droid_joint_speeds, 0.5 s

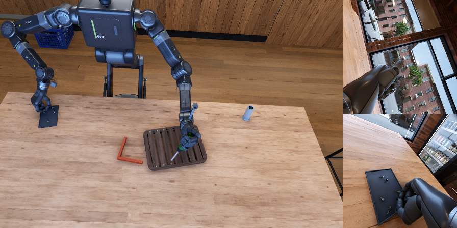R joints 12 74 -48 123 12 -61 107, 371 -354 758, 13 16 -98, 80 -59 1, 0, tips 17 40 106, 19 55 108, 6 44 74, -10 40 66, -21 39 59. L joints 42 38 -31 54 38 29 119, 693 409 1024, 64 -60 48, -69 -72 1, 0, tips 65 -95 79, 22 -36 70, 5 -33 68, -11 -28 62, -28 -39 73. Torso joints 283. Base. Camera 1212 330 1881, -61 3 -79, -2 100 6

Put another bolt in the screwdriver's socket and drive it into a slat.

[0.00, -0.01, 0.00, 0.00, 0.00, -0.01, 0.00, 1.00, 0.002, 0.005, -0.006, 0.002, -0.007, -0.005, 0.000, 0.000, -0.007, 0.000, 0.000, -0.005, 0.002, 0.002, -0.005, 0.00, 0.00, 0.00, 0.00, 0.00, 0.00, 0.00, 1.00, 0.000, 0.000, 0.000, 0.000, 0.000, 0.000, 0.000, 0.000, 0.000, 0.000, 0.000, 0.000, 0.000, 0.000, 0.000, 0.000, 0.000, 0.000, 0.000]
